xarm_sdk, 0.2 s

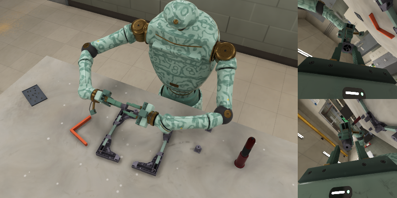R 564 -125 169, 0 100 0, -49 0 -87, 48. L 564 -89 168, 0 -100 0, 87 0 -50, 32. Base. Camera 1241 361 1134, -60 -30 -74, -44 90 0
right.set_servo_cartesian([563.6, -125.1, 168.6, -90.1, 29.5, -0.3])
right.set_gripper_position(374)
left.set_servo_cartesian([564.5, -88.6, 168.3, -89.7, 60.1, -179.9])
left.set_gripper_position(247)
base.move(0.0, 0.0, 0.0)

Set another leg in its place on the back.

right.set_servo_cartesian([563.9, -117.7, 169.1, -90.2, 29.6, -0.4])
left.set_gripper_position(170)
